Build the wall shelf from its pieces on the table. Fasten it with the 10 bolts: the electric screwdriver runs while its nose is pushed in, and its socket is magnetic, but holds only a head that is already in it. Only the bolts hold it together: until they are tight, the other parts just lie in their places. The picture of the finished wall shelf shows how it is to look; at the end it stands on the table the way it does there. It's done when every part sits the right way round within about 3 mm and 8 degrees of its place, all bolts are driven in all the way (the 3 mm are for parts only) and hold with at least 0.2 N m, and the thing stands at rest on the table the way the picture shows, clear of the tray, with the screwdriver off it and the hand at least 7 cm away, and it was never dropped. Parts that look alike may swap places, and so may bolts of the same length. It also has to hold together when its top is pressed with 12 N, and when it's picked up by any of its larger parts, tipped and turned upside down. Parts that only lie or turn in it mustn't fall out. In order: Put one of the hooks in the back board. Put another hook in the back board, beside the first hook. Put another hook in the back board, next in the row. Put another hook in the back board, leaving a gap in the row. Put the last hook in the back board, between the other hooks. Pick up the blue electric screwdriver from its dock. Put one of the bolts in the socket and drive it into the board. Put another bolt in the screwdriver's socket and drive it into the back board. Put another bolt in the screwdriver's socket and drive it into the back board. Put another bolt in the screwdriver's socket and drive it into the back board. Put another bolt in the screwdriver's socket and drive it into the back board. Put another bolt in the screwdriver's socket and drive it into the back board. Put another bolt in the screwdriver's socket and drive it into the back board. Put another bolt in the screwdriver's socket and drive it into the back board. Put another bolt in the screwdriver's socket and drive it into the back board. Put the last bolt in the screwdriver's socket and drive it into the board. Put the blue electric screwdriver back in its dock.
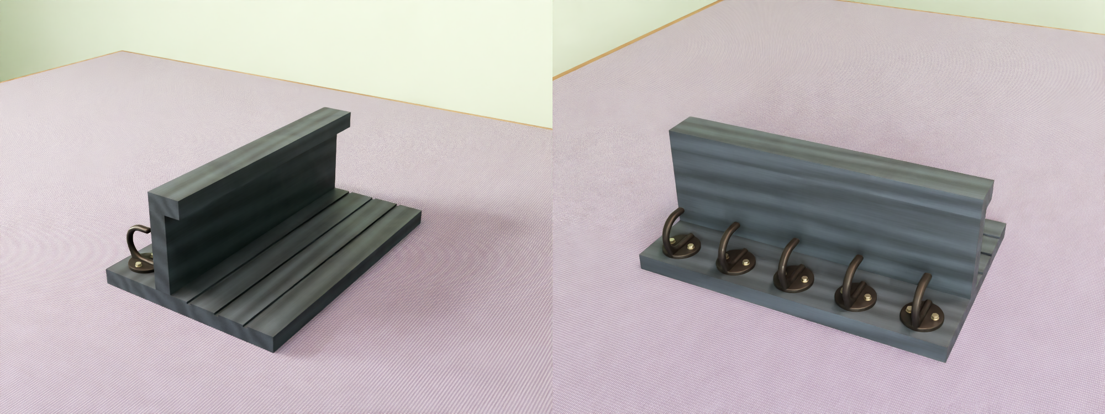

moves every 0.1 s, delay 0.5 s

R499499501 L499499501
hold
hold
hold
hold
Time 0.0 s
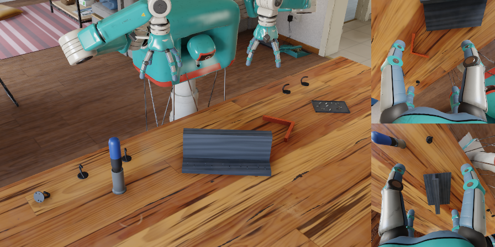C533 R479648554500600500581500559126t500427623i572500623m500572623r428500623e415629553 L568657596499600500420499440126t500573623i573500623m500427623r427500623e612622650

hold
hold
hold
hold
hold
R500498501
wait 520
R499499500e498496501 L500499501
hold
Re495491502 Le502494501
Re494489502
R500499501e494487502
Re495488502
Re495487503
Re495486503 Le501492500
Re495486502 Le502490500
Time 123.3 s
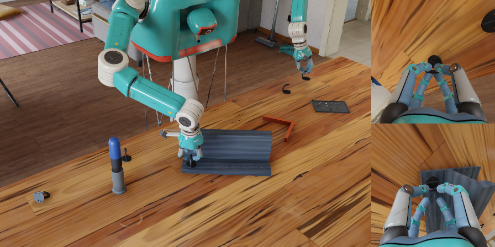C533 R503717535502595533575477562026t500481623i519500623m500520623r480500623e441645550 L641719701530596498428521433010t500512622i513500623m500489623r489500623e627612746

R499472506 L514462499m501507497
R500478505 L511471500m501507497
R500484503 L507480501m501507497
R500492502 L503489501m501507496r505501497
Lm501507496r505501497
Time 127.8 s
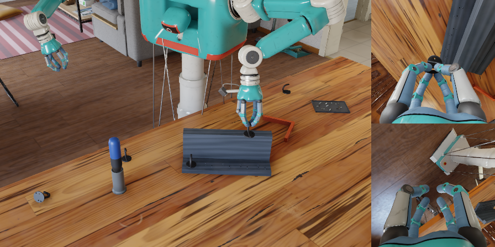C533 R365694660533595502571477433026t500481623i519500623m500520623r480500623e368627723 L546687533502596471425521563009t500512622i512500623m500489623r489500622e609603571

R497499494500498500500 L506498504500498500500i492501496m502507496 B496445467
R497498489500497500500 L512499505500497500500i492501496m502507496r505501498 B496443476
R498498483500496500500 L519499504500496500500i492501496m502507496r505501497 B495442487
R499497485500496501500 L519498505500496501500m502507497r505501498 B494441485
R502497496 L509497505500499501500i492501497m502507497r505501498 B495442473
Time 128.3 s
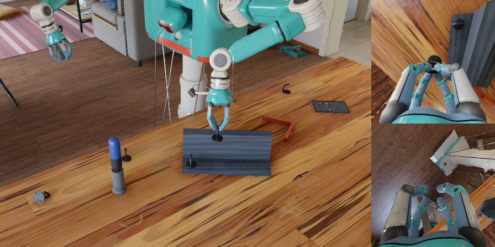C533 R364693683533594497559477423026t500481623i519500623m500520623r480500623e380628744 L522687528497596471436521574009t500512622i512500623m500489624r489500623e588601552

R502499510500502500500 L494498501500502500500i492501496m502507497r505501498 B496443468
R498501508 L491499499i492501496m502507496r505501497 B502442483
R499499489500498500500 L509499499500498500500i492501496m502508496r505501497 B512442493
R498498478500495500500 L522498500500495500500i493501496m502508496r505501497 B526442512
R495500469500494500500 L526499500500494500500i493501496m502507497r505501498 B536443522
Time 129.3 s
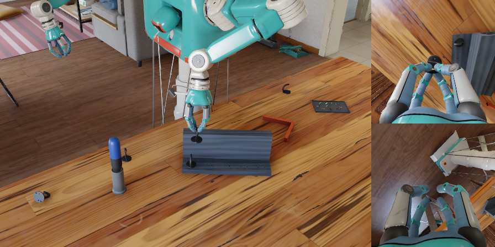C533 R358693688532595495555477420026t500481623i519500623m500520623r480500623e385631751 L507687525495595471440521577009t500512622i512500623m500489623r489500622e570595542

L502499499i492501497m502508497r505501498 B567450522
R502498499 L503498499i492501497m502508497r505501498 B563451522
R502498499 L502498498i492501497m502508496r505501498 B556451522
R504497499 L504498499i492501496m502508496r505501498 B548452523
R504497499 L504498500i492501496m502508496r505501498 B537452523
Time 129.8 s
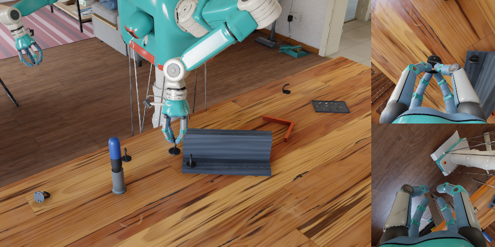C533 R332694666532595497558477422026t500481623i519500623m500520623r480500623e358633729 L487687509497595470437521575009t500512622i512500623m500489624r489500623e549591531

R503498499 L504498500i492501496m502507496r505501498 B526453523
R503498499 L504498500i493501496m502507496r505501497 B515453524
R502498498 L505498500500499500500i493501496m502508496r505501497 B507453527
R503497495500499500500 L509498501i493501496m502508496r505501497 B503453530
R503498497 Li492501496m502508496r505501498 B501455522
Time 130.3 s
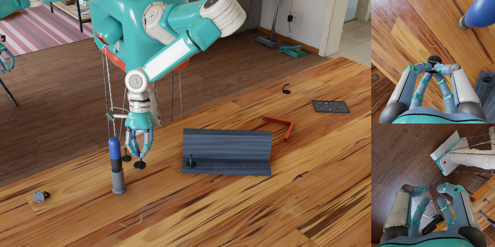C533 R308694650533594497558477422026t500481623i519500623m500520623r480500623e333633713 L463687493497596471437521575009t500512622i512500623m500489624r489500623e523591515

R502499503500500500500e500496505 L497499498500501501500i492501496m502508496r504501498 B500456517
R501500505 L495498497500501500500t500497499i493501496m502508496r505501498 B501457527
R503498494500499500500 L508498501500499500500i493501497m502508496r505501498 B501457539
R504498483500497500500 L519499503500496500500i493501497m502508496r505501498 B500458553
R506498475500495500500 L527499505500495500500i493501497m502508496r505501498 B498460559
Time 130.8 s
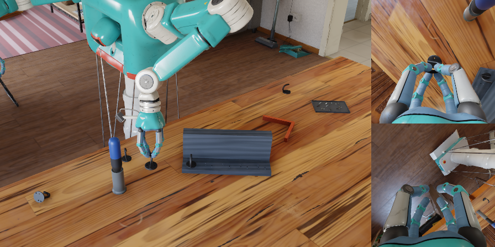C533 R305693635533595500565477427026t500481623i519500623m500520623r480500623e322633700 L475687493500595470430521568009t500512622i512500623m500489624r489500623e528590520

R506498481 L521498505500497500500i492501496m502507496r505501497 B497462558
R506499489500498501500 L512498503500498500500i492501496m502507496r505501497 B496464559
R504499492 L508498501i492501496m502507496r504501497 B496466566
R508498487500498500500 L514499503500498500500i493501496m502507496r504501498 B496467575
R510498485500497500500 L517499506500497500500i493501496m502507496r504501498e503495510 B494469581
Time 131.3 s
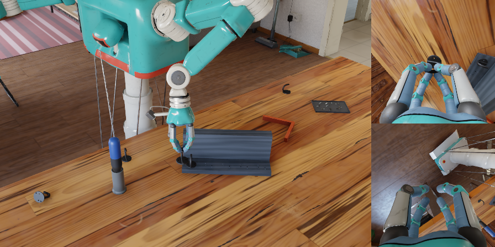C533 R309693612532594505577477440026t500481623i519500623m500520623r480500623e315633682 L500687501505596471419521555009t500512623i512500623m500489624r489500623e544588536

R511498488499497500500 L515498507500497500500i493501496m502507496r504501498 B493472580
R508498496 L508498502i493501497m502507497r505501498 B493476570
R502500502500501500500 L502499493500501500500t500496498i493501497m502507497r505501498 B493479568
R503499500 L503498493i493501497m502507497r505501498 B494480574
R506498499 L505498500i493501497m502507496r504501498 B495482573
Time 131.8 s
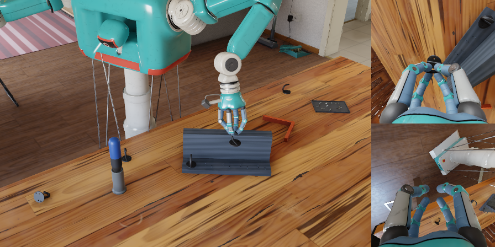C533 R325694573529595515591478466026t500481623i519500623m500520623r480500623e311634643 L542687527513596474406521528009t500512623i512500623m500489623r489500622e566584571

R504498501 L504498500i493501497m502508497r504501498 B496485569
R502499501500501500500 L503499496i493501497m502508497r504501498 B496487568
R501499501 L502499495500501500500i493501497m502507497r504501498 B497489566
R501498503500501500500 L502498496i493501497m502507496r504501498 B498491560
R497498504500502500500 L500498491500502500500i493501497m502507496r504501498 B499493554
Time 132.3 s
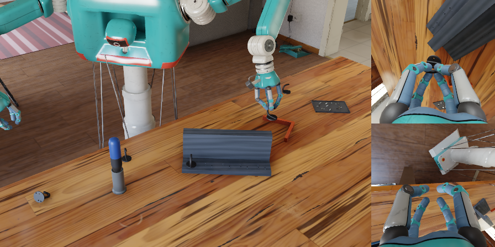C533 R354693544523595523597477495026t500481623i519500623m500520623r480500623e318634603 L574687564520596479402521498009t500512623i512500623m500489623r489500623e581583617

R495499505500502500500 L500498488500502500500i493501496m502507496r504501498 B500495548
R492499506500503500500 L499498486500503500500i493501496m502507496r504501498 B500496540
R489499508500503500500 L497498485500503500500i493501496m502507496r504501498 B501497531
R486499509500503500500 L496499482500504500500i493501497m502507496r504501498 B501498521
R485499508500504500500 L496499479500504499500i493501497m502507497r504501498 B501499513
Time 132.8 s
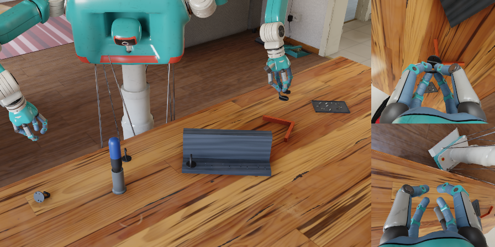C533 R379693529517595527596478516026t500481623i519500623m500520623r480500623e330634577 L589687596524596484405521477009t500512623i512500623m500489623r489500623e582583652

R486498509500504500500 L496498481500504499500i493501497m502507497r504501498
R487497508500504499500 L496497484500503500500i493501497m502507497r504501498
R490498506 L497498488500502500500i493501497m502508496r504501498
R494499504500501500500 L498498493500502500500i493501496m502508496r504501498
L499499497i493501496m502508496r504501498
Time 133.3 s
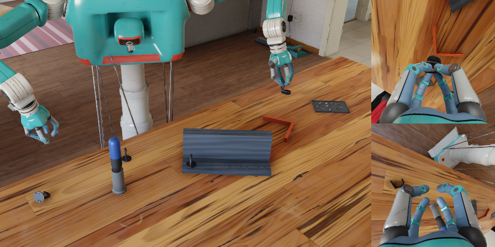C533 R386694526516595528595478522026t500481623i519500623m500520623r480500623e333634567 L593687605525596485406521472009t500512622i512500623m500489623r489500623e582587667

R499498501 Li493501496m502507496r504501498
L500498501i493501497m502507496r504501498
R499498501 L500498500i493501497m502507496r504501498
R499498501 Li493501497m502507497r504501498
Li493501497m502507497r504501498
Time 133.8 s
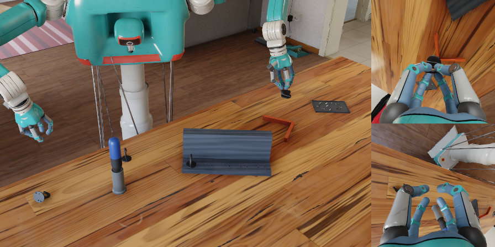C533 R382694528517595527596477518026t500481623i519500623m500520623r480500623e327633570 L591687598525596484405521477009t500512622i512500623m500489623r489500623e585591663

R500499501 Li493501497m502507497r504501498
Li493501497m502508496r504501498
Li493501497m502508496r504501498
R500498500 Li493501496m502507496r504501498
Li493501496m502507496r504501498
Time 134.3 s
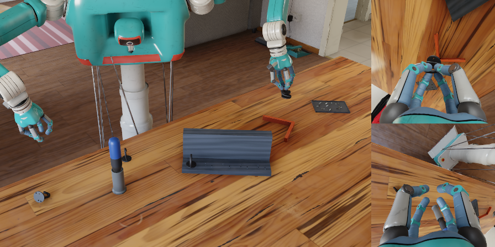C533 R381693528517595527596477518026t500481623i519500623m500520623r480500623e327633570 L591687598525596484405521476009t500512622i512500623m500489623r489500623e585591663

Li493501497m502507497r504501498
Li493501497m502507497r504501498
Li493501497m502507497r504501498
Li493501497m502507496r504501498
Li493501497m502507496r504501498
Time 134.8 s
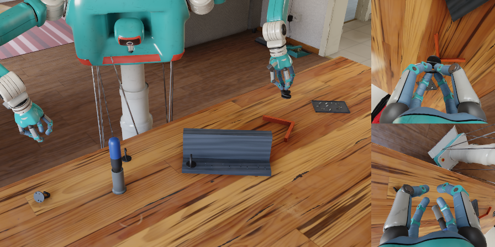C533 R381694528517595527596477518026t500481623i519500623m500520623r480500623e327633570 L591687598525596484405521476009t500512622i512500623m500489623r489500623e585591663

Li493501496m502507496r504501498
Li493501497m502507497r504501498
Li493501497m502507497r504501498
Li493501497m502507497r504501498
Li493501497m502507497r504501498
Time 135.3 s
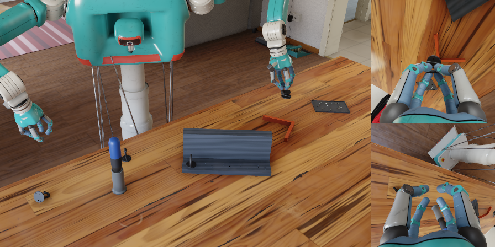C533 R381694528517595527596477518026t500481623i519500623m500520623r480500623e327633570 L591687598525596484405521476009t500512622i512500623m500489623r489500623e585591663

Li493501496m502507496r504501498
Li493501496m502507496r504501498
Li493501496m502507496r504501498
Li493501497m502507497r504501498
Li493501497m502507497r504501498
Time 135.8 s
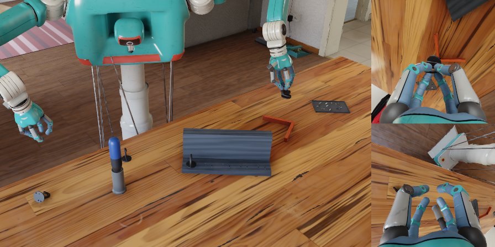C533 R381694528517595527596477518026t500481623i519500623m500520623r480500623e327633570 L591687598525596484405521476009t500512622i512500623m500489623r489500623e585591663

Li493501497m502507497r504501498
Li493501497m502507497r504501498
Li493501497m502507497r504501498
Li493501497m502507497r504501498
Li493501497m502507496r504501498
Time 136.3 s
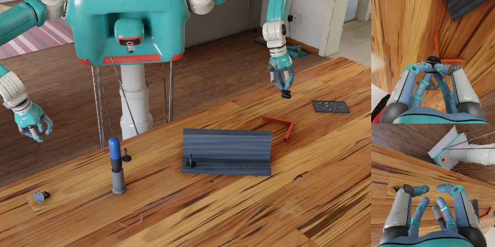C533 R381694528517595527596477518026t500481623i519500623m500520623r480500623e327633570 L591687598525596484405521476009t500512622i512500623m500489623r489500623e585591663

Li493501497m502507496r504501498
Li493501496m502507496r504501498
Li493501497m502507497r504501498
Li493501497m502507497r504501498
Li493501497m502507497r504501498
Li493501496m502507496r504501498
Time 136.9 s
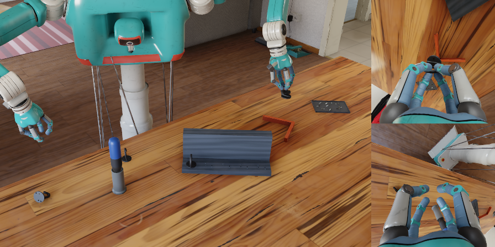C533 R381694528517595527596477518026t500481623i519500623m500520623r480500623e327633570 L591687598525596484405521476009t500512622i512500623m500489623r489500623e585591663

Li493501496m502507496r504501498
Li493501496m502507496r504501498
Li493501497m502507497r504501498
Li493501497m502507497r504501498
Li493501497m502507497r504501498
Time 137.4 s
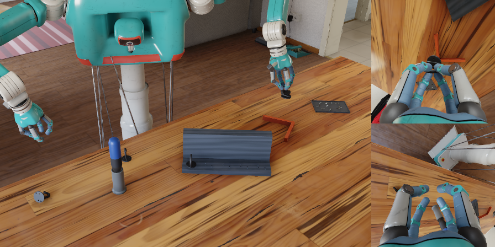C533 R381694528517595527596477518026t500481623i519500623m500520623r480500623e327633570 L591687598525596484405521476009t500512622i512500623m500489623r489500623e585591663

Li493501497m502507497r504501499
Li493501497m502507497r504501499
Li493501497m502507497r504501498
Li493501497m502507497r504501498
Li493501497m502507496r504501498
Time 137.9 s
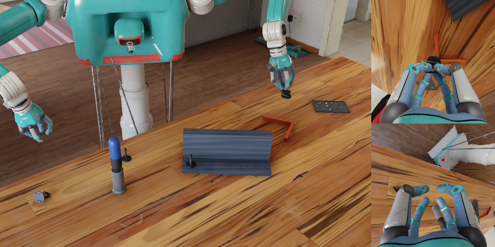C533 R381694528517595527596477518026t500481623i519500623m500520623r480500623e327633570 L591687598525596484405521476009t500512622i512500623m500489623r489500623e585591663

Li493501497m502507496r504501498
Li493501496m502507496r504501498
Li493501497m502507497r504501498
Li493501497m502507497r504501498
Li493501497m502507497r504501498
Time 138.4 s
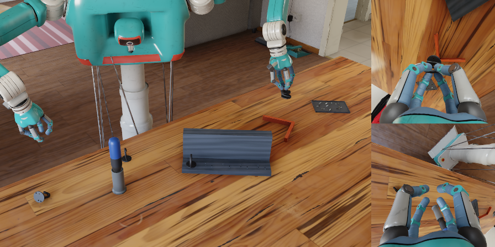C533 R381694528517595527596477518026t500481623i519500623m500520623r480500623e327633570 L591687598525596484405521476009t500512622i512500623m500489623r489500623e585591663

Li493501496m502507496r504501498
Li493501496m502507496r504501498
Li493501497m502507497r504501498
Li493501497m502507497r504501498
Li493501497m502507497r504501498
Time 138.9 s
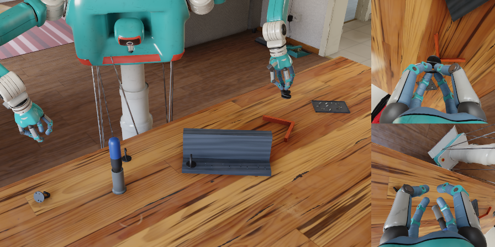C533 R381694528517595527596477518026t500481623i519500623m500520623r480500623e327633570 L591687598525596484405521476009t500512622i512500623m500489623r489500623e585591663

Li493501497m502507497r504501498
Li493501497m502507497r504501498
Li493501496m502507496r503501498
Li493501496m502507496r503501498
Li493501496m502507496r504501498
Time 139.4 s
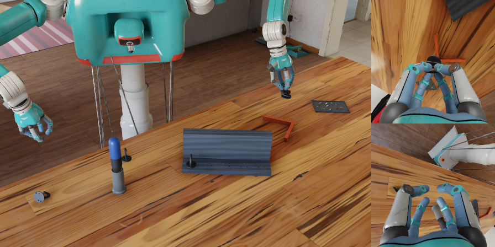C533 R381694528517595527596477518026t500481623i519500623m500520623r480500623e327633570 L591687598525596484405521476009t500512622i512500623m500489623r489500623e585591663

Li493501497m502507497r504501498
Li493501497m502507497r504501498
Li493501497m502507497r504501498
Li493501497m502507496r504501498
Li493501497m502507496r504501498
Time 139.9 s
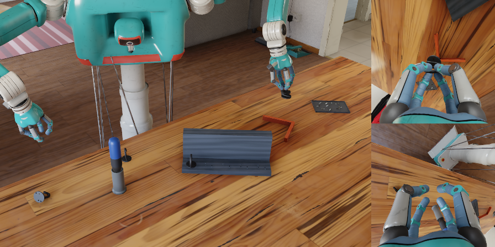C533 R381694528517595527596477518026t500481623i519500623m500520623r480500623e327633570 L591687598525596484405521476009t500512622i512500623m500489623r489500623e585591663

Li493501497m502507497r504501499
Li493501497m502507497r504501499
Li493501497m502507497r504501498
Li493501497m502507497r504501498
Li493501497m502507497r504501498
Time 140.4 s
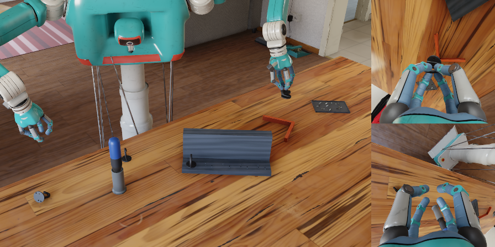C533 R381694528517595527596477518026t500481623i519500623m500520623r480500623e327633570 L591687598525596484405521476009t500512622i512500623m500489623r489500622e585591663

Li493501496m502507496r503501498
Li493501496m502507496r503501498
Li493501496m502507496r504501498
Li493501497m502507497r504501499
Li493501497m502507497r504501499
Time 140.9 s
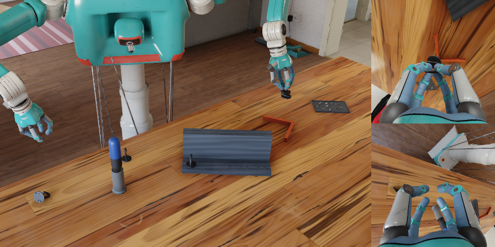C533 R381694528517595527596477518026t500481623i519500623m500520623r480500623e327633570 L591687598525596484405521476009t500512622i512500623m500489623r489500623e585591663

Li493501497m502507497r504501498
Li493501497m502507496r504501498
Li493501497m502507496r504501498
Li493501497m502507497r504501498
Li493501497m502507497r504501498
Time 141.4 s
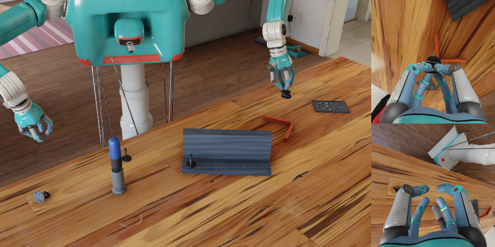C533 R381694528517595527596477518026t500481623i519500623m500520623r480500623e327633570 L591687598525596484405521476009t500512622i512500623m500489623r489500623e585591663

Li493501497m502507497r504501498
Li493501496m502507496r503501498
Li493501496m502507496r503501498
Li493501496m502507496r504501498
Li493501497m502507497r504501498
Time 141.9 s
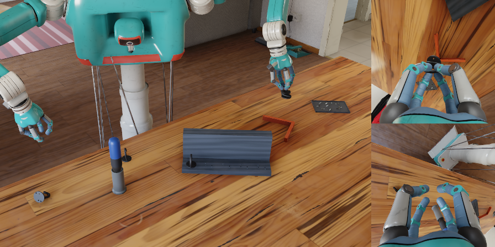C533 R381694528517595527596477518026t500481623i519500623m500520623r480500623e327633570 L591687598525596484405521477009t500512622i512500623m500489623r489500623e585591663

Li493501497m502507497r504501498
Li493501497m502507497r504501498
Li493501497m502507497r504501499
Li493501497m502507497r504501499
Li493501497m502507496r504501498
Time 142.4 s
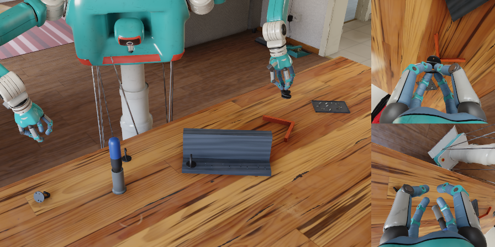C533 R381694528517595527596477518026t500481623i519500623m500520623r480500623e327633570 L591687598525596484405521477009t500512622i512500623m500489623r489500622e585591663

Li493501497m502507496r504501498
Li493501497m502507497r504501498
Li493501497m502507497r503501498
Li493501497m502507497r503501498
Li493501496m502507496r504501498
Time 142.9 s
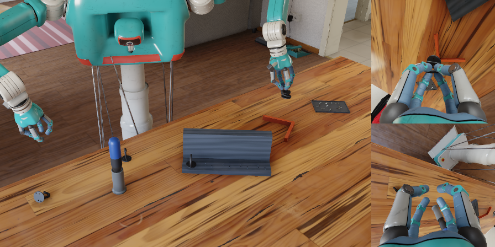C533 R381694528517595527596477518026t500481623i519500623m500520623r480500623e327633570 L591687598525596484405521477009t500512622i512500623m500489623r489500623e585591663

Li493501496m502507496r504501498
Li493501496m502507496r504501498
Li493501497m502507497r504501499
Li493501497m502507497r504501499
Li493501497m502507497r504501498
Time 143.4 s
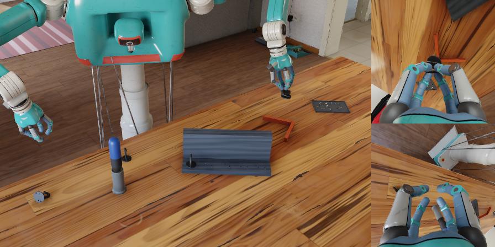C533 R381694528517595527596477518026t500481623i519500623m500520623r480500623e327633570 L591687598525596484405521477009t500512622i512500623m500489623r489500622e585591663

Li493501497m502507497r504501498
Li493501497m502507497r504501498
Lm502507496r503501498
Lm502507496r503501498
Lm502507496r504501498
